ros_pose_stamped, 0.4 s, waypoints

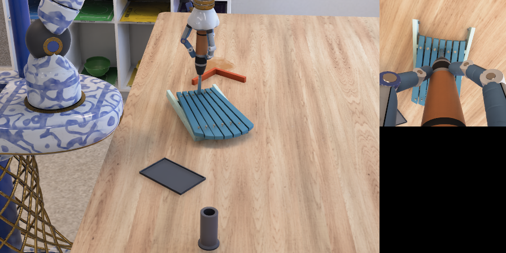R 432 277 189, -3 6 -100, 100 2 -3, 30, tips 0 -24 145, 23 5 145, -11 17 143. Base. Camera 531 -1468 903, -7 87 -48, 100 8 0
pose: {position: {x: 0.4321, y: 0.2771, z: 0.1885}, orientation: {x: -0.699, y: -0.714, z: -0.011, w: 0.033}}
gripper: {position: 0.0295}
thumb: {thumb_x: 0.0000, thumb_y: -0.0244, thumb_z: 0.1454}
index: {index_x: 0.0232, index_y: 0.0047, index_z: 0.1448}
middle: {middle_x: -0.0110, middle_y: 0.0170, middle_z: 0.1432}
base: {forward: 0.0000, left: 0.0000, turn_left: 0.000}

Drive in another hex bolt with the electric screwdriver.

pose: {position: {x: 0.4321, y: 0.2767, z: 0.1907}, orientation: {x: -0.699, y: -0.714, z: -0.008, w: 0.033}}
gripper: {position: 0.0145}
thumb: {thumb_x: -0.0010, thumb_y: -0.0036, thumb_z: 0.1354}
index: {index_x: 0.0010, index_y: -0.0081, index_z: 0.1327}
middle: {middle_x: 0.0086, middle_y: 0.0017, middle_z: 0.1280}
base: {forward: 0.0001, left: -0.0002, turn_left: 0.000}
